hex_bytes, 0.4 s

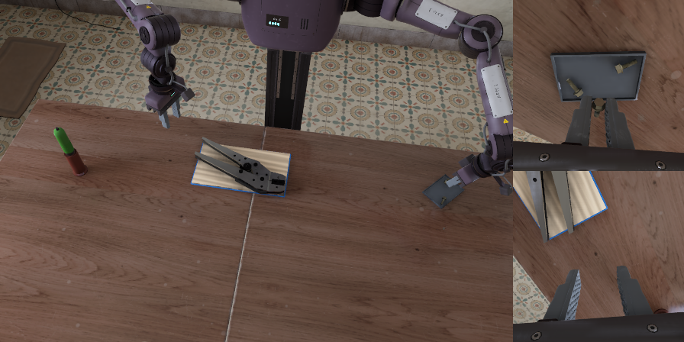R -231 910 828, 0 100 0, -52 0 -85, 38. L 621 1102 749, -20 95 24, -85 -5 -53, 14. Base. Camera 1170, 1 81 58, 100 -1 0

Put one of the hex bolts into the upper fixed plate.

800800800800800800A78552B386BD686795C43FFC800800800
